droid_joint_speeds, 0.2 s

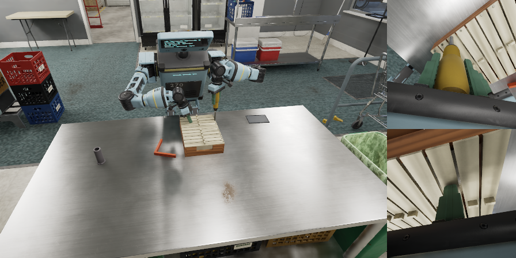R joints 107 25 -79 113 -99 79 -4, 431 6 852, 2 34 -94, -100 1 -2, 0. L joints 126 41 -74 117 -78 106 119, 430 168 985, 0 1 -100, 65 -76 0, 37. Torso joints 343. Base. Camera 1625 -145 1681, -79 11 -60, 14 99 0

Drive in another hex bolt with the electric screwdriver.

[0.00, 0.00, 0.00, 0.00, 0.00, 0.00, 0.00, 1.00, 0.00, 0.00, 0.00, 0.00, 0.00, 0.00, 0.00, 0.75, 0.000, 0.000, 0.000, 0.00]
